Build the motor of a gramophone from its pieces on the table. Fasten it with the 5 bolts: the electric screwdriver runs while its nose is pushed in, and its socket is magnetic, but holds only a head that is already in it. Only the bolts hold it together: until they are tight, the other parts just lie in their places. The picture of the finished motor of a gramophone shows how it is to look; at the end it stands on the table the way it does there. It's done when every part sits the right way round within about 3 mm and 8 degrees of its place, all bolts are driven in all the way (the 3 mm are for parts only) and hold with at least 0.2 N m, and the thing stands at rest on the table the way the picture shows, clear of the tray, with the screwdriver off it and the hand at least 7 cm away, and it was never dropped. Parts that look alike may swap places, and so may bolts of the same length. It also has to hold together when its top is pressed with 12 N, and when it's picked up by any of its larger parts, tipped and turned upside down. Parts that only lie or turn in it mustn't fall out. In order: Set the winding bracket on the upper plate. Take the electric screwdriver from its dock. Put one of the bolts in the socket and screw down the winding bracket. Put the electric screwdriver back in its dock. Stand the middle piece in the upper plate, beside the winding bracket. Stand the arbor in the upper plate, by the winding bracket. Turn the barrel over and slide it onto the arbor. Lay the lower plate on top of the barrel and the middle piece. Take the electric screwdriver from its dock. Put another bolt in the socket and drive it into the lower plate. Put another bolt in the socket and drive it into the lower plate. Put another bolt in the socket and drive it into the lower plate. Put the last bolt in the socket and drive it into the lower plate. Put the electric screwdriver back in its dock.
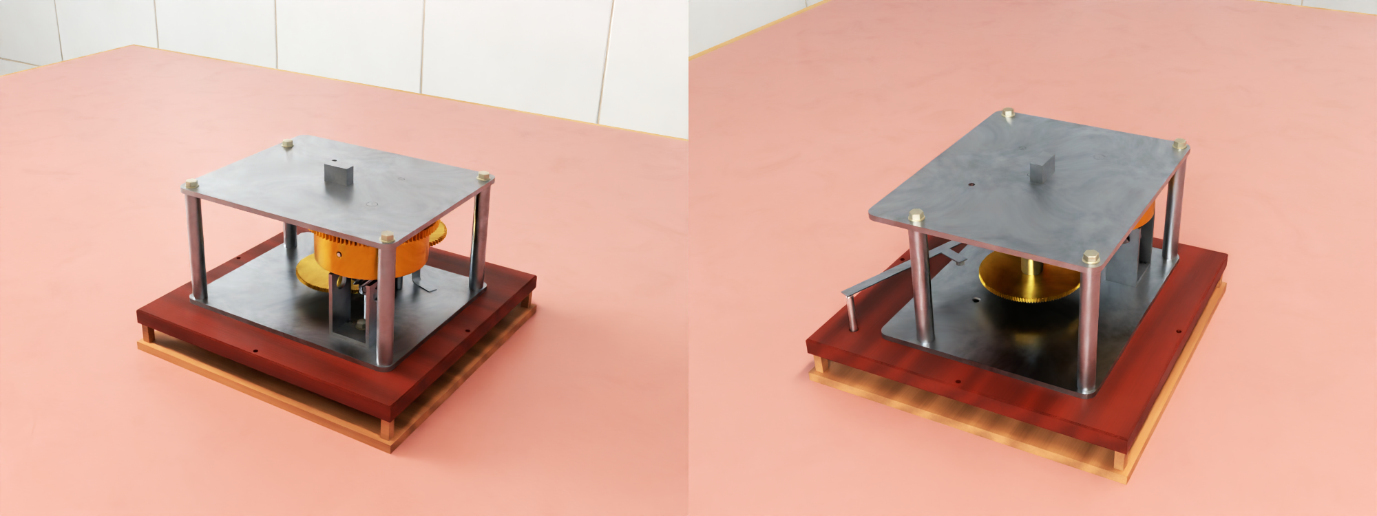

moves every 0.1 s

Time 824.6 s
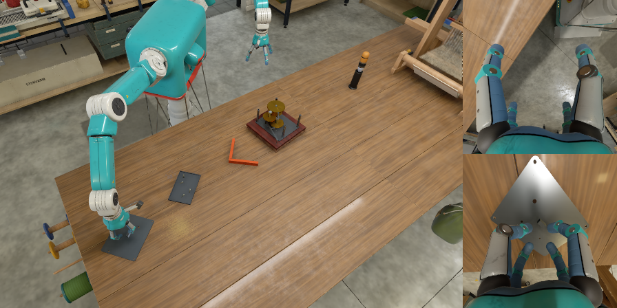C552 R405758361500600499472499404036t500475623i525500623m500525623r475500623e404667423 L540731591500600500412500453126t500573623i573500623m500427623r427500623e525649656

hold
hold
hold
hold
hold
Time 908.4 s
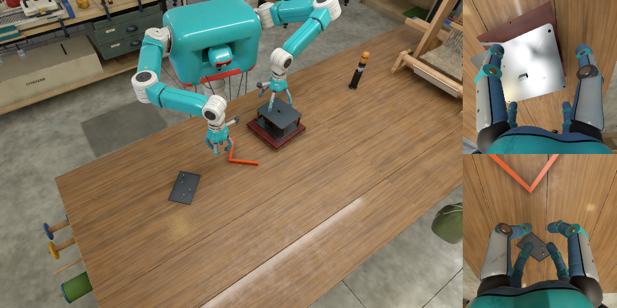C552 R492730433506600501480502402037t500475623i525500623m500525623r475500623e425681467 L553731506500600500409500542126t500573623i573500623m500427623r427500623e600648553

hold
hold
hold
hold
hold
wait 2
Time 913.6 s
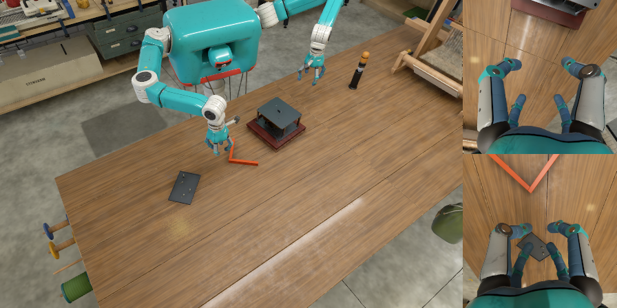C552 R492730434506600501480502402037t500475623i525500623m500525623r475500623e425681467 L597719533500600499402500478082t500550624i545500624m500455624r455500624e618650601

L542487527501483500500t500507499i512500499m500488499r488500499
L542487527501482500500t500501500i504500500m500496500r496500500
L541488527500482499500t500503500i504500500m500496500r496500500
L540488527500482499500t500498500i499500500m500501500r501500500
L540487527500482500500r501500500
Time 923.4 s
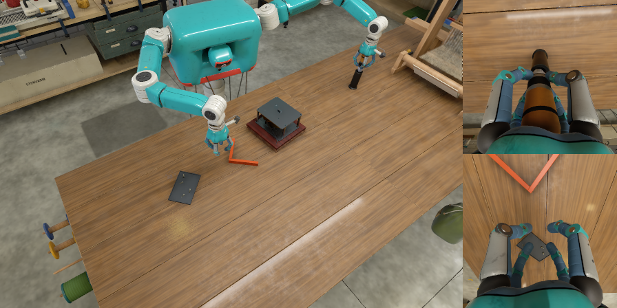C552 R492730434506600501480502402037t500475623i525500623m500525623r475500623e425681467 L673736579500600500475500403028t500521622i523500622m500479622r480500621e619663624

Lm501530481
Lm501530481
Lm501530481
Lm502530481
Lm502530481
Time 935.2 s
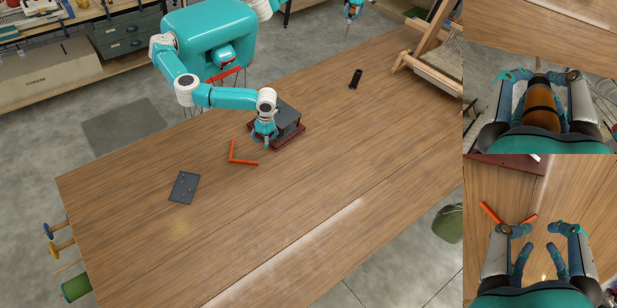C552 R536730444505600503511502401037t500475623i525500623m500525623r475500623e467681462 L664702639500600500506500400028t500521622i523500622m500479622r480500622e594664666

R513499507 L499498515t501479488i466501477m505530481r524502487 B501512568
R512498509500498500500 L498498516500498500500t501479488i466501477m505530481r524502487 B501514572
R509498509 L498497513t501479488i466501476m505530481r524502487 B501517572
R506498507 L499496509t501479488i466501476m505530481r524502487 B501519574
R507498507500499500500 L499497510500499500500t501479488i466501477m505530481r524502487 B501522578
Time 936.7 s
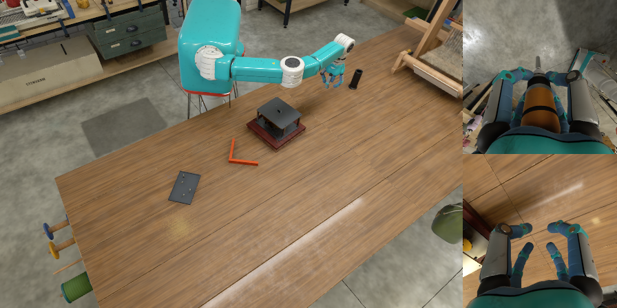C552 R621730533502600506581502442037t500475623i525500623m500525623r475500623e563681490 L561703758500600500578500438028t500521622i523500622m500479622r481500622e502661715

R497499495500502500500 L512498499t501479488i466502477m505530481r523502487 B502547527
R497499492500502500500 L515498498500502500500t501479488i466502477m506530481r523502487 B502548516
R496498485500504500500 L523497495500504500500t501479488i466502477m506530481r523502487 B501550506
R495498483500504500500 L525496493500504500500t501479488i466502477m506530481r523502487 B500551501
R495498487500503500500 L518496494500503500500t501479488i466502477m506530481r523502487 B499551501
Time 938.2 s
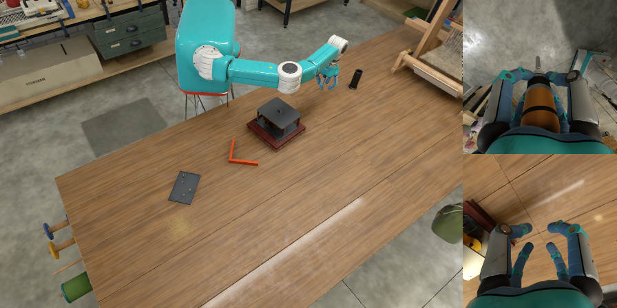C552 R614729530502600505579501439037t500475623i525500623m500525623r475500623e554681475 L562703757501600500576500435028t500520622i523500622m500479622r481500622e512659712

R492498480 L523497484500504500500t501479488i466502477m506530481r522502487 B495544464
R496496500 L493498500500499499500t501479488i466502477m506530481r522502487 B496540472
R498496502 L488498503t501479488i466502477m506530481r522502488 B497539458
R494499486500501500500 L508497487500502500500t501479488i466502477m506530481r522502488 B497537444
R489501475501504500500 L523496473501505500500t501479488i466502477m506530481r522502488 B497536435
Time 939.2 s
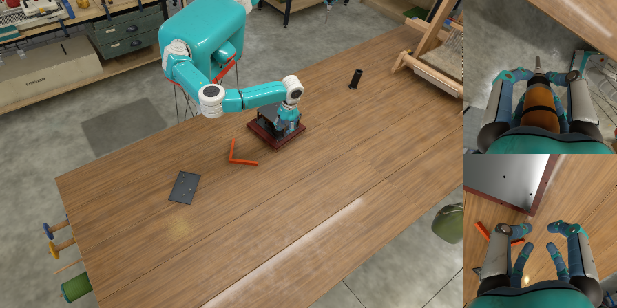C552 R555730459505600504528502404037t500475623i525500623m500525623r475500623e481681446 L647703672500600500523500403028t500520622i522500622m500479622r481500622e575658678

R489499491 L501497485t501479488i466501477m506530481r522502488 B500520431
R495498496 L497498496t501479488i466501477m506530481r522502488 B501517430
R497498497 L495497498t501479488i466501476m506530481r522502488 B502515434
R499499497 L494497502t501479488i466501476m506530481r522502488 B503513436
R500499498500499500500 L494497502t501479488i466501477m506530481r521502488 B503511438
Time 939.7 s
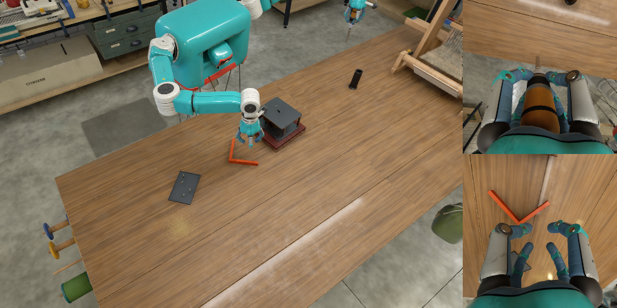C552 R522730443505600502504502400037t500475623i525500623m500525623r475500623e445681450 L662703628500600500499500400028t500520622i522500622m500479622r481500622e596658652

R503498500500498500500 L494497506500499500500t501479488i467501477m506530481r521502488 B504509443
R506498500500498500500 L494497510500497500500t501479488i467501477m506530481r521502488 B504507452
R510499501500498500500 L494498516500497500500t501479488i466501477m506530481r521502488 B503505459
R512498502500497500500 L493498519499497500500t501479488i466501477m506530481r521502488 B503503468
R515498503500496500500 L493497524499496500500t501479488i467501477m506530481r521502488 B503502478
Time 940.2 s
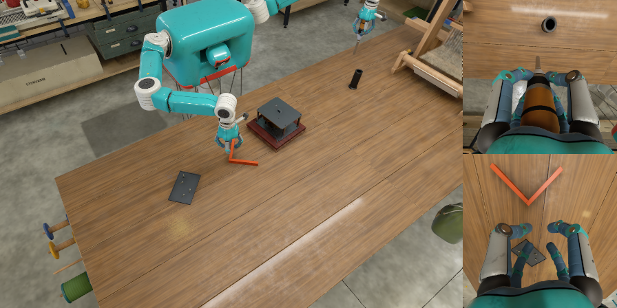C552 R501730437506600502490502401037t500475623i525500623m500525623r475500623e429681458 L666703600500600500485500401028t500520622i522500622m500479622r481500622e605658639

R517498504500496500500 L494497527500496500500t501479488i467501477m507530481r521502488 B502501487
R517497505500496500500 L494497527500496500500t501479488i467501477m507530481r521502488
R515498505500496500500 L494497524500496500500t501479488i466501477m507530481r521502489
R512498503 L495498518t501479488i467501477m507530481r521502489
R507499501499499500500 L497498510500499500500t501479488i467501477m507530480r521502488
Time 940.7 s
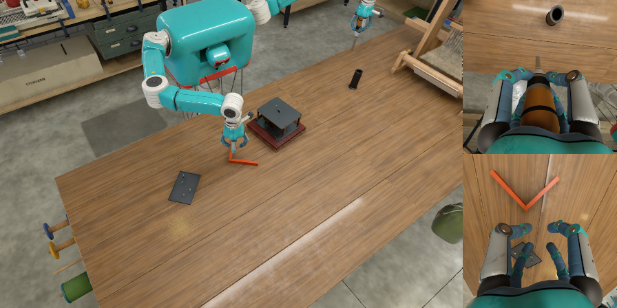C552 R507730437505600502494503400037t500475623i525500623m500525623r475500623e436681460 L665702607500600500489500401028t500520622i522500622m500479622r481500622e603660645

R503499501 L498498505t501479488i467501477m507530480r521502488
R501498501500499499500 L499497503t501479488i467501477m507530480r521502488
Lt501479488i467501478m507530481r521502489
R499498501500500500500 Lt501479488i467501478m507530481r521502489
Lt501479488i467501477m507530481r521502489
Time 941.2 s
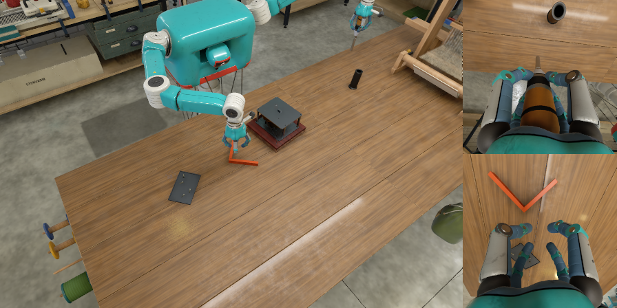C552 R508730437506600502496502400037t500475623i525500623m500525623r475500623e437681460 L665703609500600500490500401028t500520622i522500622m500479622r481500622e603660646

Lt501479488i467501477m507530481r521502489
Lt501479488i467501477m507530481r521502489
Lt501479488i467501477m507530481r521502489
Lt501479488i467501477m507530481r521502489
Lt501479488i467501477m507530481r521502489
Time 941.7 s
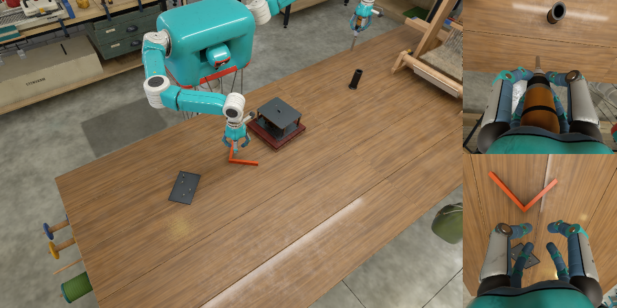C552 R508730437505600502496502400037t500475623i525500623m500525623r475500623e437681460 L665703609500600500490500401028t500520622i522500622m500479622r481500622e603660646

Lt501479488i467501478m507530481r521502489
Lt501479488i467501478m507530481r521502489
Lt501479488i467501477m507530481r521502489
Lt501479488i467501477m507530481r521502489
Lt501479488i467501477m507530481r521502489
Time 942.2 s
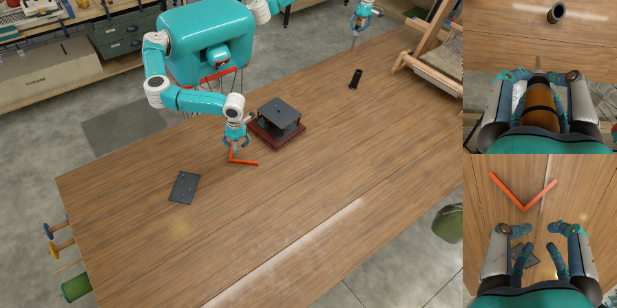C552 R508730437505600502496502400037t500475623i525500623m500525623r475500623e437681460 L665703609500600500490500401028t500520622i522500622m500479622r481500622e603660646

Lt501479488i467501478m507530481r520502489
Lt501479488i467501478m507530481r520502489
Lt501479488i467501477m507530481r520502489
Lt501479488i466501477m507530481r520502489
Lt501479488i467501477m507530480r520501489
Lt501479488i467501477m507530480r520501489
Lt501479488i467501477m507530480r520501489
Lt501479488i467501477m507530480r520501489
Lt501479488i467501477m507530480r520501489
Lt501479488i467501477m507530480r520501489
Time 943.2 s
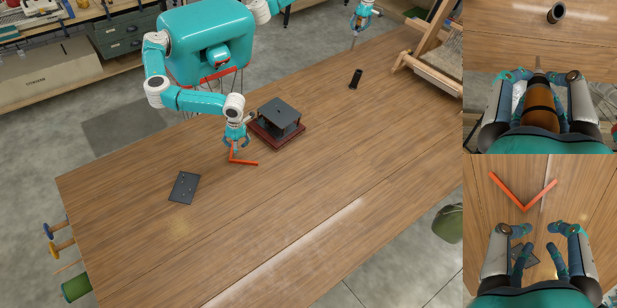C552 R508730437505600502496502400037t500475623i525500623m500525623r475500623e437681460 L665703609500600500490500401028t500520622i522500622m500479622r481500622e603660646

Lt501479488i467501477m507530480r520501489
Lt501479488i467501477m507530480r520501489
Lt501479488i467501477m507530480r520501489
Lt501479488i467501477m508530480r520501489
Lt501479488i467501477m508530480r520501489
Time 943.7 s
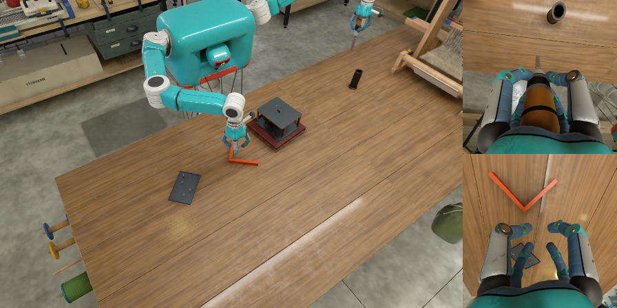C552 R508730437505600502496502400037t500475623i525500623m500525623r475500623e437681460 L665703609500600500490500401028t500520622i522500622m500479622r481500622e603660646

Lt501479488i467501477m508530480r520501489
Lt501479488i467501477m508530480r520501489
Lt501479488i467501477m508530480r520501489
Lt501479488i467501477m508530480r520501489
Lt501479488i467501477m508530480r520501489
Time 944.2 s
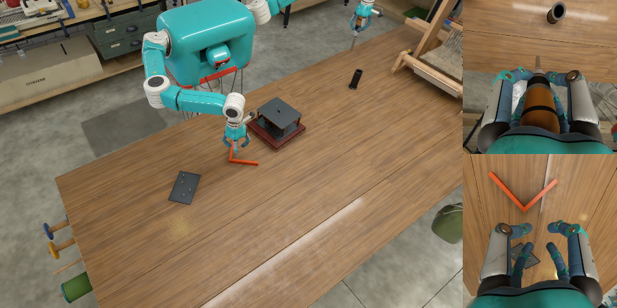C552 R508730437505600502496502400037t500475623i525500623m500525623r475500623e437681460 L665703609500600500490500401028t500520622i522500622m500479622r481500622e603660646

Lt501479488i467501477m508530480r520501489
Lt501479488i467501477m508530480r520501489
Lt501479488i467501477m508530480r520501489
Lt501479488i467501477m508530480r520501489
Lt501479488i467501477m508530480r520501489
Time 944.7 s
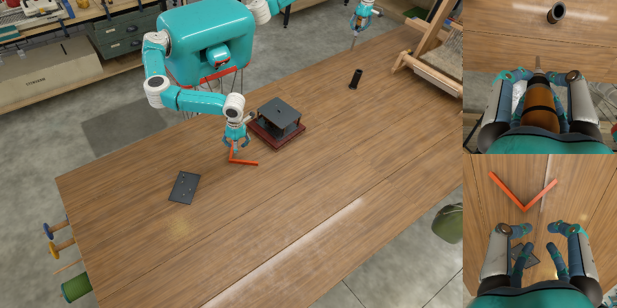C552 R508730437505600502496502400037t500475623i525500623m500525623r475500623e437681460 L665703609500600500490500401028t500520622i522500622m500479622r481500622e603660646

Lt501479488i467501477m508530480r520501489
Lt501479488i467501477m508530480r520501489
Lt501479488i467501477m508530480r520501489
Lt501479488i467501477m508530480r519501489
Lt501479488i467501477m508530480r519501489
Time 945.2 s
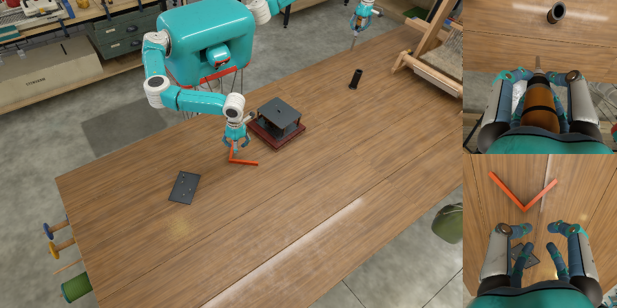C552 R508730437505600502496502400037t500475623i525500623m500525623r475500623e437681460 L665703609500600500490500401028t500520622i522500622m500479622r481500622e603660646

Lt501479488i467501477m508530480r519501489
Lt501479488i467501478m508530480r519501490
R499499500m500499500 Lt501479488i467501478m508530480r519501490
R494502496t500503499i495500498m500494498r505500498 Lt501479488i467501477m508530480r519501490
R488505492499500501500t500507498i489500496m500489496r510500496 Lt501479488i467501477m508530480r519501490
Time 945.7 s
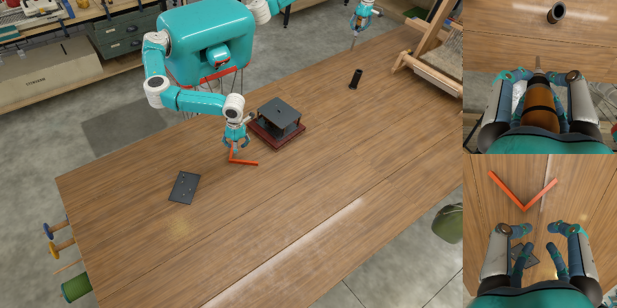C552 R507730436505600502496502400035t500475623i524500623m500524623r476500623e436681460 L665703609500600500490500401028t500520622i522500622m500479622r481500621e603660646

R479509486498499502500t500511496i484500493m500484493r516500493 Lt501479488i467501477m508530480r519501490
R471513481498499503500t500510496i486500494m500486494r514500494 Lt501479488i467501478m508530480r519501490
R466515478497499503500i490500496 Lt501479488i467501478m508530480r519501490
R464516478497499503500t500493504i510500506m500510506r490500506 Lt501479488i467501477m508530480r519501490
R464516477497499503500m500513507 Lt501479488i467501477m508530480r519501490
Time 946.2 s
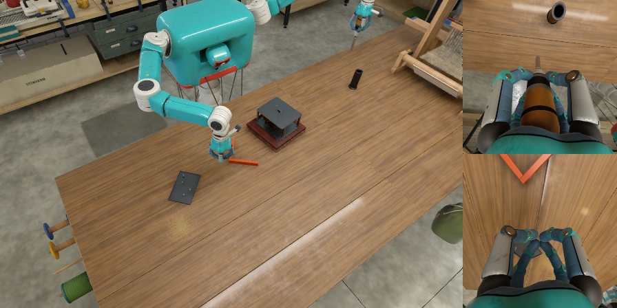C552 R494738427501600498497498400008t500487618i509500616m500508617r491500616e426684458 L665703609500600500490500401028t500520622i522500622m500479622r481500621e603660646

R465515475497499503500i510500506m500511506r490500506 Lt501479488i467501477m508530480r519501490
R464516475497499503500t500498501i505500502m500505502r495500502 Lt501479488i467501478m508530480r519501490
R462517475497499504500i501500500m500501500r499500500 Lt501479488i467501478m508530480r519501490
R462516475497499504500t500502500 Lt501479488i467501477m508530480r519501490
R462515476498499503500i499500500m500499500r501500500 Lt501479488i467501477m508530480r519501490
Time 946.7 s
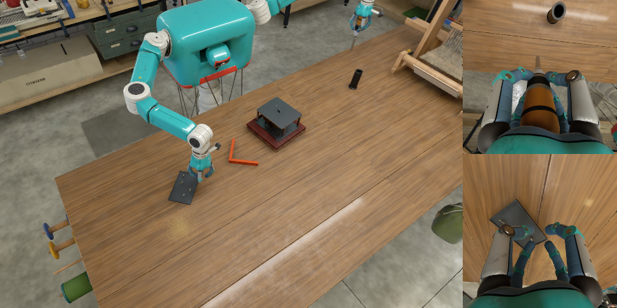C552 R471749412494599492500492400028t500479623i520500623m500520623r480500623e416687458 L665703609500600500490500401028t500520622i522500622m500479622r481500621e603660646

R464514478498500503500t500503499i494500498m500494498r505500498 Lt501479488i467501477m508530480r519501490
R468513481497500503500t500508497i488500495m500487495r512500495 Lt501479488i467501478m508530480r519501490
R477509486t500511495i483500492m500483492r516500492 Lt501479488i467501477m508530480r519501490
R485506491499499501500t500499501i504500502m500504502r497500502 Lt501479488i467501477m509530480r519501490
R492502496 Lt502479488i467501477m509530480r519501490
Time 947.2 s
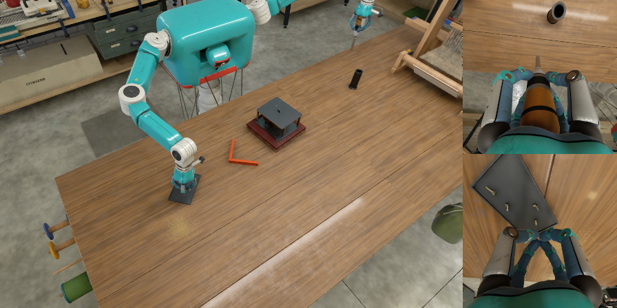C552 R456756403490599489501489401007t500488620i509500618m500509619r491500618e411690459 L665703609500600500490500401028t500520622i522500622m500479622r481500621e603660646

Rt500493503 Lt502479488i467501477m509530480r519501490
Lt502479488i467501478m509530480r519501491
Lt502479488i467501478m509530480r519501491
R500498500m500501500 Lt502479488i467501477m509530480r519501490
Lt502479488i466501477m509530480r519501490
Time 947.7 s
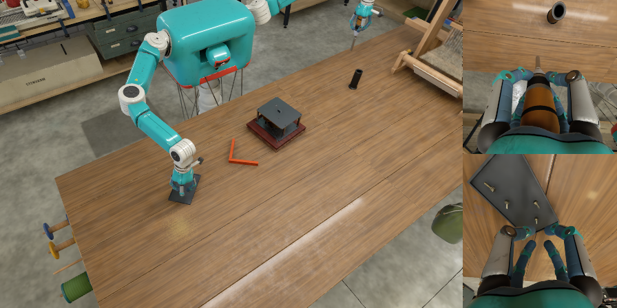C552 R456756402489599489501489401024t500481623i519500623m500519623r482500623e411690459 L665703609500600500490500401028t500520622i522500622m500479622r481500622e603660646

Lt502479488i467501477m509530480r519501490
Lt502479488i467501478m509530480r519501490
Lt502479488i467501478m509530480r519501490
Lt502479488i467501477m509530480r519501490
Lt502479488i466501477m509530480r519501490
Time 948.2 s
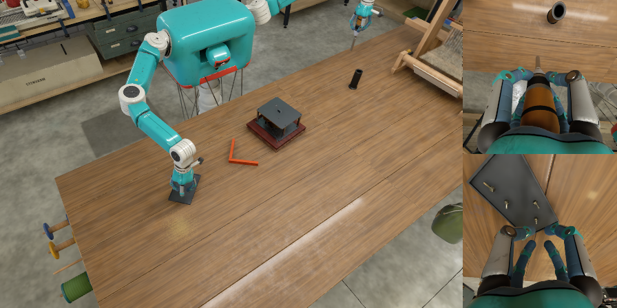C552 R456756402489599489501489401025t500481623i519500623m500519623r482500623e411690459 L665703609500600500490500401028t500520622i522500622m500479622r481500622e603660646

Lt502479488i467501477m509530480r519501490
Lt502479488i467501478m509530480r519501490
Lt502479488i467501478m509530480r518501490
Lt502479488i467501477m509530480r518501490
Lt502479488i467501477m509530480r518501490
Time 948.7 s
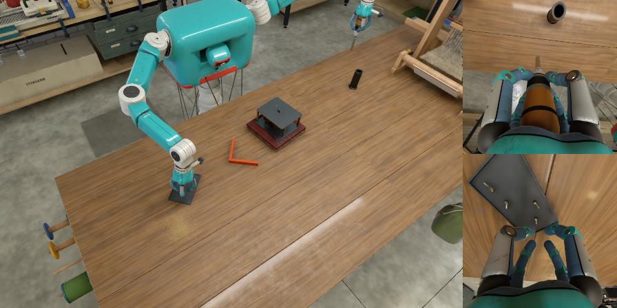C552 R456756402489599489501489401025t500481623i519500623m500519623r482500623e411690459 L665703609500600500490500401028t500520622i522500622m500479622r481500622e603660646

Lt502479488i467501477m509530480r518501490
Lt502479488i467501478m509530480r518501491
Lt502479488i467501478m509530480r518501491
Lt502479488i467501478m509530480r518501491
Lt502479489i467501478m509530480r518501491
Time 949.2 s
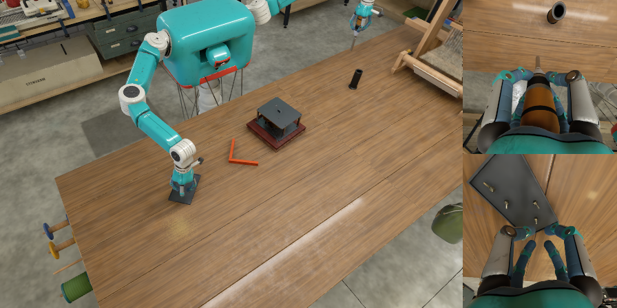C552 R456756402489599489501489401025t500481623i519500623m500519623r482500623e411690459 L665703609500600500490500401028t500520622i522500622m500479622r481500622e603660646

Lt502479489i467501478m509530480r518501491
Lt502479489i467501478m509530480r518501491
Lt502479488i466501477m509530480r518501491
Lt502479488i466501477m509530480r518501491
Lt502479488i467501478m509530480r518501491
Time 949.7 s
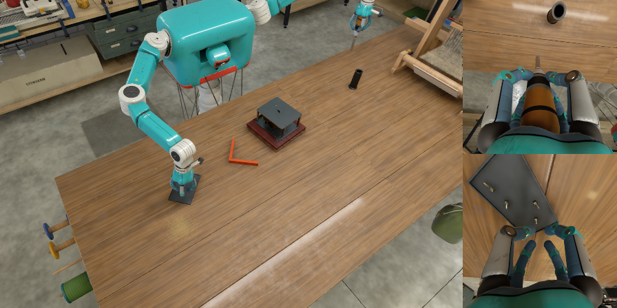C552 R456756402489599489501489401025t500481623i519500623m500519623r482500623e411690459 L665703609500600500490500401028t500520622i522500622m500479622r481500622e603660646

Lt502479488i467501478m509530480r518501491
Lt502479488i467501478m509530480r518501491
Lt502479488i466501477m509530480r518501491
Lt502479488i466501477m509530480r518501491
Lt502479488i467501478m509530480r518501491
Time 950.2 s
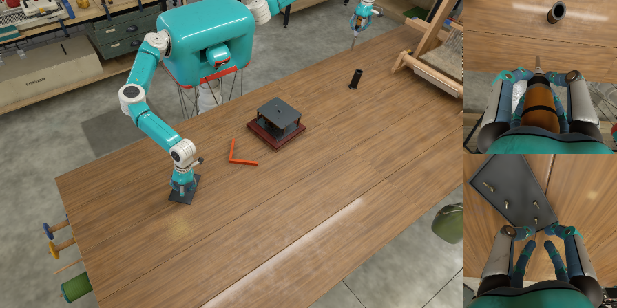C552 R456756402489599489501489401025t500481623i519500623m500519623r482500623e411690459 L665703609500600500490500401028t500520622i522500622m500479622r481500622e603660646

Lt502479488i467501478m509530480r518501491
Lt502479488i467501478m509530480r518501491
Lt502479488i467501478m509530480r518501491
Lt502479488i467501478m509530480r518501491
Lt502479488i467501478m509530480r518501491
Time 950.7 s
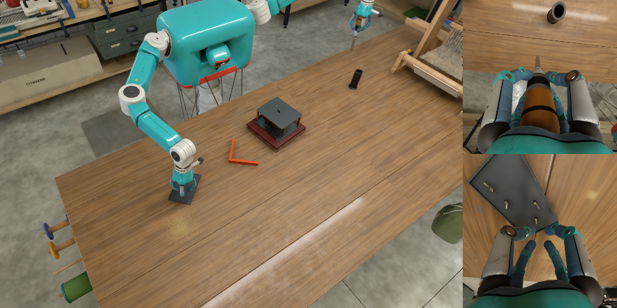C552 R456756402489599489501489401025t500481623i519500623m500519623r482500623e411690459 L665703609500600500490500401028t500520622i522500622m500479622r481500622e603660646

Lt502479488i467501478m509530480r518501491
Lt502479488i467501478m509531480r518501491
Lt502479488i467501478m509531480r518501491
Lt502479488i467501478m509530480r518501491
Lt502479488i467501478m509530480r518501491
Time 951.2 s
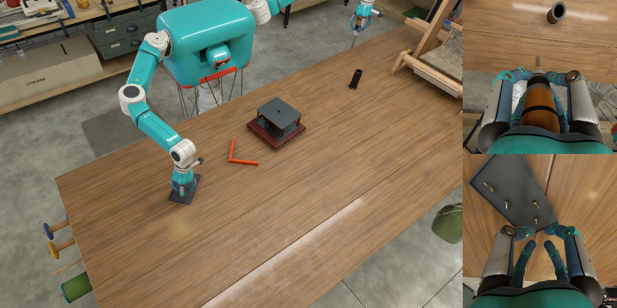C552 R456756402489599489501489401025t500481623i519500623m500519623r482500623e411690459 L665703609500600500490500401028t500520622i522500622m500479622r481500622e603660646

Lt502479488i467501478m509531480r518501491
Lt502479488i467501478m509531480r518501491
Lt502479488i467501478m509531480r518501491
Lt502479488i467501478m509530480r518501491
Lt502479488i467501478m509531480r518501491
